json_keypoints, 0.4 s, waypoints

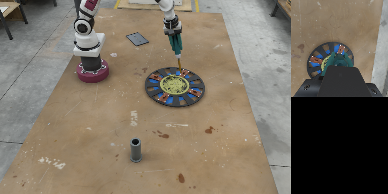R 445 56 918, 27 12 -95, 96 -9 26, 28. Camera 385 -996 1563, -7 72 -69, 100 10 0
{"arm": {"points": [412.3, 41.2, 1032.2, 421.9, 58.5, 911.5, 467.7, 53.9, 923.9]}}

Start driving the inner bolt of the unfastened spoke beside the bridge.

{"arm": {"points": [373.8, -21.0, 1043.9, 370.6, 17.4, 929.8, 390.6, 16.5, 930.7]}}
